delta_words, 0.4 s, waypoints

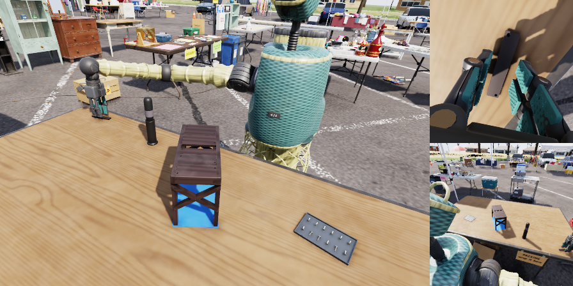R -574 529 1115, 0 100 0, 26 0 96, 35. Base. Camera 564, 3 53 85, 100 -5 0

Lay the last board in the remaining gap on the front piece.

R down 16 away 1 close 1 B500500500
